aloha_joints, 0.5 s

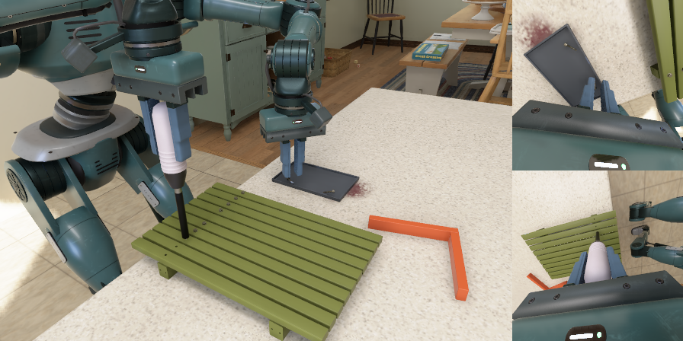R joints 97 44 -87 109 -83 96 -24, 425 -165 187, 0 0 -100, -100 0 0, 33. L joints 78 28 -89 95 -101 87 -154, 460 91 41, 0 0 -100, -65 -76 0, 13. Torso joints 315. Base. Camera 780 -465 394, -52 71 -48, 82 57 -4
[1.361, 0.493, -1.549, 1.658, -1.761, 1.515, -2.682, 0.12, 1.691, 0.766, -1.510, 1.907, -1.442, 1.677, -0.423, 0.30, 0.315, 0.000, 0.000, 0.000]

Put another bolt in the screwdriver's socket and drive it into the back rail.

[1.361, 0.492, -1.549, 1.656, -1.760, 1.516, -2.683, 0.12, 1.683, 0.769, -1.515, 1.910, -1.449, 1.667, -0.424, 0.00, 0.314, 0.000, 0.000, 0.000]
